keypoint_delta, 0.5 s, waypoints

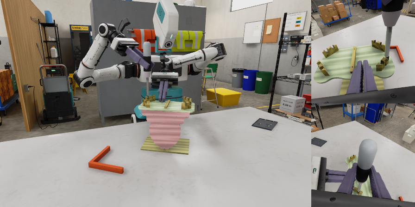R -29 67 838, 73 56 -39, -48 1 -88, 32. L 28 214 844, -13 49 -86, -99 0 14, 4. Base. Camera 409, 0 27 96, 100 0 0

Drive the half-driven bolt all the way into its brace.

R500507500485501471515500527 L500503499497504503506504502 B500500500
